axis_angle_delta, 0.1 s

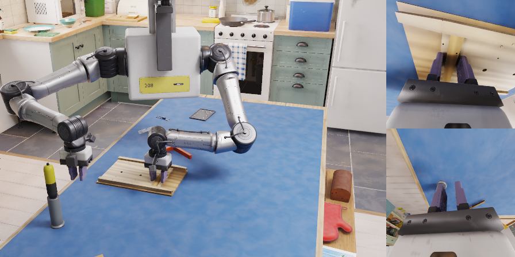R 470 -330 149, 0 0 -100, 26 96 0, 21. L 320 -50 28, 0 0 -100, -43 -90 0, 33. Base. Camera 1749 -116 877, -90 13 -41, 14 99 0

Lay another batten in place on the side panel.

right position: 0.7 0.7 0.0; rotation: 0.00 0.00 -1.00 3.8; gripper: 4.5
left position: 0.1 0.3 1.4; rotation: 0.76 -0.57 0.31 0.1
base: 0.0 0.0 0.0
